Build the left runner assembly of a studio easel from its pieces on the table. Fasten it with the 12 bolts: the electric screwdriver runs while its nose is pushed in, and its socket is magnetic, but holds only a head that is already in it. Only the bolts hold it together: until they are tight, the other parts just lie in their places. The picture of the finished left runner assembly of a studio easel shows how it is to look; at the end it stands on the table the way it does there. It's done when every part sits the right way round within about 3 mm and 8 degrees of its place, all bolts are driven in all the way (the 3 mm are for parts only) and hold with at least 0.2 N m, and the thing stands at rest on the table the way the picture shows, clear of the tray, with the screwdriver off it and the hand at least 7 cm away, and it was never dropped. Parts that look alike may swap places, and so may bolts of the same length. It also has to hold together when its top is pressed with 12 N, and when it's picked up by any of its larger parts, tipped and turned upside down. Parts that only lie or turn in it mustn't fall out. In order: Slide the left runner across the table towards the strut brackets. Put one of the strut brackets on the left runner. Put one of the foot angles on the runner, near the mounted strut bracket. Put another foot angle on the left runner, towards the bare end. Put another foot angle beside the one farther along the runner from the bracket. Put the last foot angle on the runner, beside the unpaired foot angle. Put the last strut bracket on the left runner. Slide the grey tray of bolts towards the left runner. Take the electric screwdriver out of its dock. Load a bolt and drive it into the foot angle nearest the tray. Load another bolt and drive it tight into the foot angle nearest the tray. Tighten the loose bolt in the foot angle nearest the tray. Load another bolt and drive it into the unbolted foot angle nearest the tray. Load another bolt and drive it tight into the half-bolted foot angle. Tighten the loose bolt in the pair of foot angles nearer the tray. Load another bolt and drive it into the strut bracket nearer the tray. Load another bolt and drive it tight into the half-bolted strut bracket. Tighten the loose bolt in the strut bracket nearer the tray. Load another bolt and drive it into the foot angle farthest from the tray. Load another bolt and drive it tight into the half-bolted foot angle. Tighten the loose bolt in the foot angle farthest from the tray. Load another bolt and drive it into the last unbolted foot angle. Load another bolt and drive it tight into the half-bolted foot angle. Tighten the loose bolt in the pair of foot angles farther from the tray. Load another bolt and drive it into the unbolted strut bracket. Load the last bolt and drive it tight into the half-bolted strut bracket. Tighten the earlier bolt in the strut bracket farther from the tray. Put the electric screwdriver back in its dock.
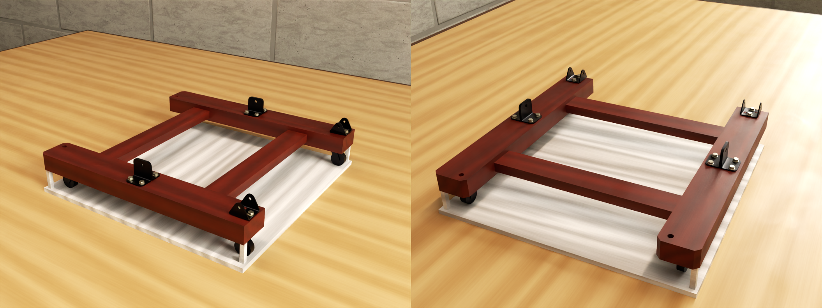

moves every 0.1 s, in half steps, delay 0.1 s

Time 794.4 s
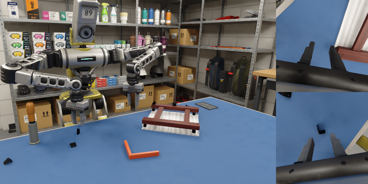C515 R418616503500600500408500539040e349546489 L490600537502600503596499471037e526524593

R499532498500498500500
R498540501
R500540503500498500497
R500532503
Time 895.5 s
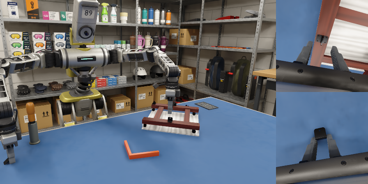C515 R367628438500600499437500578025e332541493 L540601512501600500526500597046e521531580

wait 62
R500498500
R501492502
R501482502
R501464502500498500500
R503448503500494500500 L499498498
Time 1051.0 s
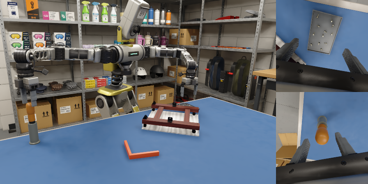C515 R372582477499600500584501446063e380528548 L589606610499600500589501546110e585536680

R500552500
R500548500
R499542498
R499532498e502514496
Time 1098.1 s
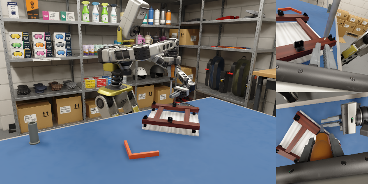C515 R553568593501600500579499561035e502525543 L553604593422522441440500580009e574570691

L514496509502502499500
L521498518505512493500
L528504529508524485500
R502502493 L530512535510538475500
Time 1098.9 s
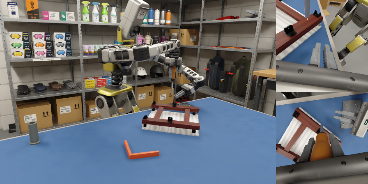C515 R555570588501600500579499561035e501526542 L564608605416552483482502598009e579562679

R524528439 L540524537500566452500
R521528448500500500500 L542524535493566453500
R514524461 L543524531489566454500
R507516478 L543522528482564455500
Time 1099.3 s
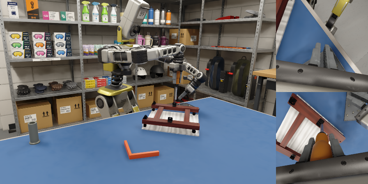C515 R560576576500600500579500561035e498529539 L573613612441579518532502595009e582555669

R504510489 L542520524477564459500e508474527
L542520521473564463500
L543518519468564467500
L539516514465558472500
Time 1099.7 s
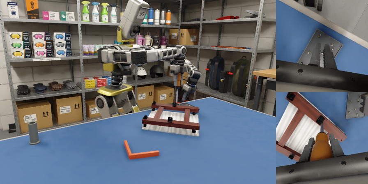C515 R560578574501600500579499561035e498531538 L583618618479596520574502567009e583550674

L532514509467552478500
L522510507476542484500
L515506505484528490500
L510502502490514495500
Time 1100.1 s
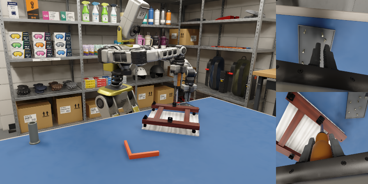C515 R560578574501600500579499561035e498531538 L590621620498600503593501536009e583549687

hold
hold
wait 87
L498502501
L500508503500502500500
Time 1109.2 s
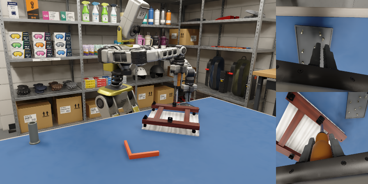C515 R560578574501600500579499561035e498531538 L590621620499600500595500533009e582549689

L500516506500506500500
L500522506499508498500
L498524504499508498500
L497522503
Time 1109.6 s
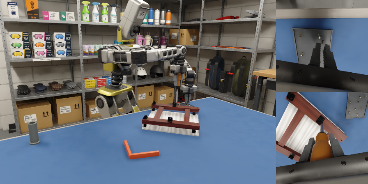C515 R560578574501600500579499561035e498531538 L590624621500600500596500529009e582550690

L498518501500502500500
L500512500
hold
L500502500500500500497
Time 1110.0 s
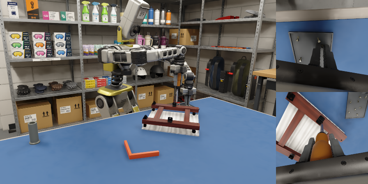C515 R560578574501600500579499561035e498531538 L590628621500600500596500527009e582552690

hold
hold
hold
hold
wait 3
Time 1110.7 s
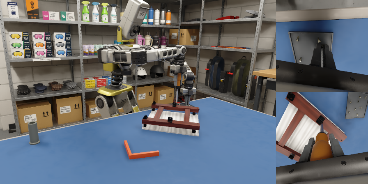C515 R560578574501600500579499561035e498531538 L590628621500600500596500527006e582552690

hold
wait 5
L500498500
L497494500
L493488498e503488500
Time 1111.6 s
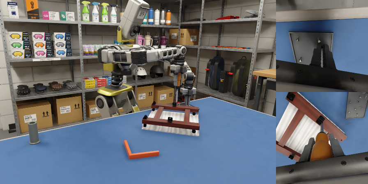C515 R560578574500600500579500561035e498531538 L590627621500600500596500527006e582552690

L486486499
L478490496
L473494494500502500500
L475502493
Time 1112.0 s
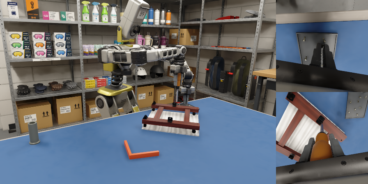C515 R560578574501600500579500561035e498531538 L586625620500600500596500527006e582550690

L479510494
L487512498
L493510501
L496508501
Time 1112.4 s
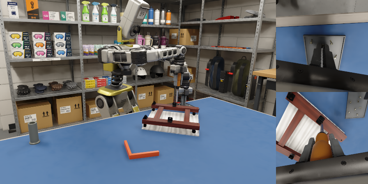C515 R560578574501600500579499561035e498531538 L582627619500600500597500526006e582551689

hold
L500502500
L500500500500500500505
hold
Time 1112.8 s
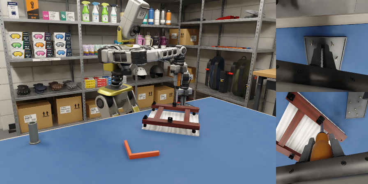C515 R560578574501600500579499561035e498531538 L582628619500600500597500526010e582552689

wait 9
L500496500
L500490500
L500482497
L502474493500500500503
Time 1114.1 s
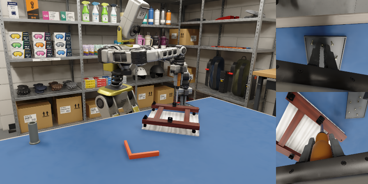C515 R560578574501600500579499561035e498531538 L582627619500600500597500526011e582551689

L502474493
L502478493500500500496
L502486496
hold
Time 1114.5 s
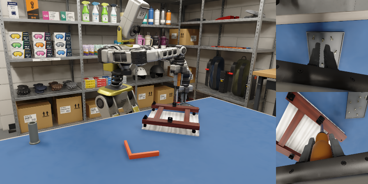C515 R560578574501600500579499561035e498531538 L582621618500600500597500526010e582550688

hold
hold
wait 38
R497498503 L500502500
R492498509 L500506500
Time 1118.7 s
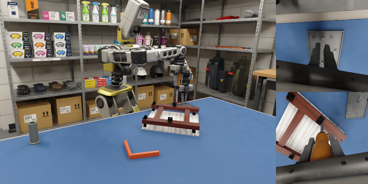C515 R560578574501600500579499561035e498531538 L582621618500600500597500526010e582549688

R489500518 L500512503
R485502526 L500520503501500502500
R484508524 L498524501
R488516516 L497524500
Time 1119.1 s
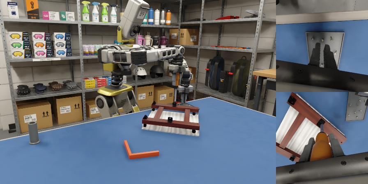C515 R558578577501600500579499561035e498531538 L583624618500600500597500526010e582551688

R492522507 L500520500
R497520503 L500512500
R498514501 L500504500
R500508500
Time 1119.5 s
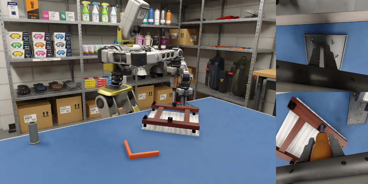C515 R556583580500600500579500561035e497533538 L582628618499600501597501526010e582552687

R500506500 L500502500500498500496
R500508500
R502510499 L499502498500500500497
R502510499
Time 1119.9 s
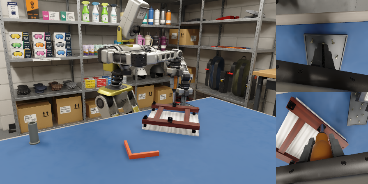C515 R556584580501600500579499561035e497534537 L582628618500600500596500527003e582553687

hold
R500506500
hold
R500506500
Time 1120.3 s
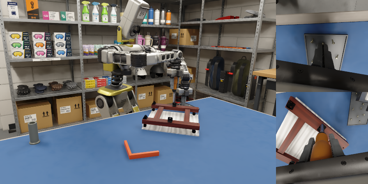C515 R556585580501600500579500561035e497534538 L582628618500600500596500527001e582553687

R500508500
hold
R498506501
hold
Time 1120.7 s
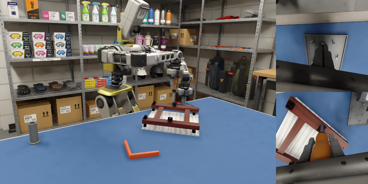C515 R556585580501600500579500561035e497535537 L582628618500600500596500527001e582553687

hold
hold
hold
hold
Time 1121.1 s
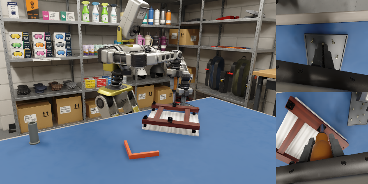C515 R556586580501600500579499561035e497535537 L582628618500600500596500527001e582553687

hold
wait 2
R499506498
hold
R500502500
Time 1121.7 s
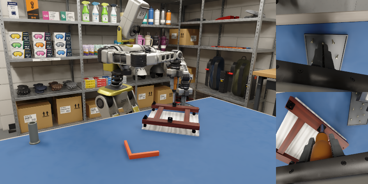C515 R556586579501600500579499561035e497535537 L582628618500600500596500527001e582553687

R500498500
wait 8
R500502500
R500506500
R500508500
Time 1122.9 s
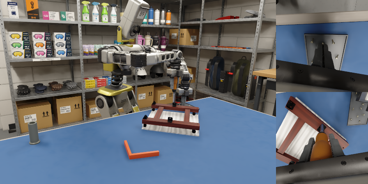C515 R556585579501600500579499561035e497534537 L582628618500600500596500527001e582553687

R500510500
hold
hold
hold
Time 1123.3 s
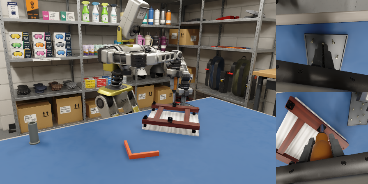C515 R556586579501600500579499561035e497535537 L582628618500600500596500527001e582553687

hold
hold
hold
hold
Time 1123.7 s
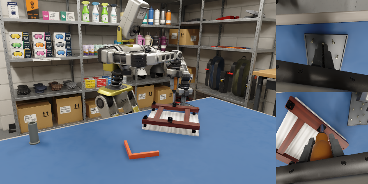C515 R556586579501600500579499561035e497535537 L582628618500600500596500527001e582553687

R502502499
R502500499
R500498500
hold
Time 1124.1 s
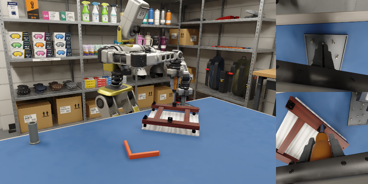C515 R556585579500600500579499561035e497535537 L582628618500600500596500527001e582553687

hold
hold
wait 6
L500498500
L501492502
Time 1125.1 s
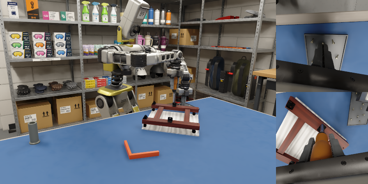C515 R556585579501600500579499561035e497535537 L582628618500600500596500527001e582553687

L500480500501496502500
L496470498505490503500
L488468495512480505500
L482470492520466511500e509488458
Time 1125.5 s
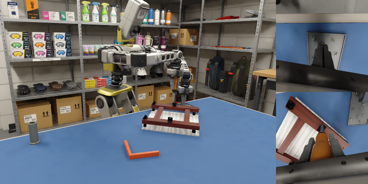C515 R556585579501600500579499561035e497534537 L582623618498600503595501532001e582551687

L478476487527454516500
L470482484531444521500
L463484482534440526500
L462484480530438532500
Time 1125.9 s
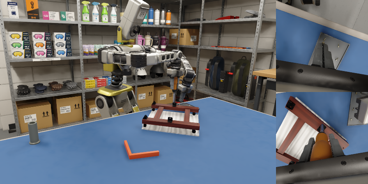C515 R556585579501600500579499561035e497535537 L576618615480596521576502565001e583550676

R500498500 L461484476526438536500
R500494500 L462482475523438538500
R500488500 L461482473517438541500
R500480500 L461480470511438543500e492522509
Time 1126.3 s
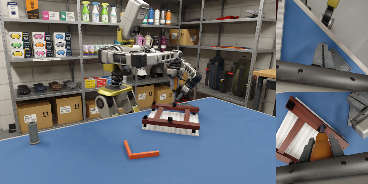C515 R556585579500600500579499561035e497535537 L567614610444580520536502593001e582555667

R500474503 L464480468507438544500
R498468507 L467482465501438544500
R496460517 L470482465496438544500
R494454529 L473476463490438543500
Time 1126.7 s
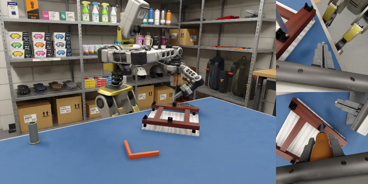C515 R556579580501600500579499561035e497532538 L559609602418556490489502599001e580561672

R494456542 L477478464487440540500
R492462549 L481482469486446536500e480528565
R493472546 L487486476487458527500
R495480534 L491490484490472516500
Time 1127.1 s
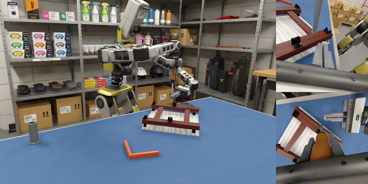C515 R555570590500600500579500561035e500527542 L554605595418528450448500585001e576568686

R497488518 L495494491494484508500
L497498497
R498498501
hold
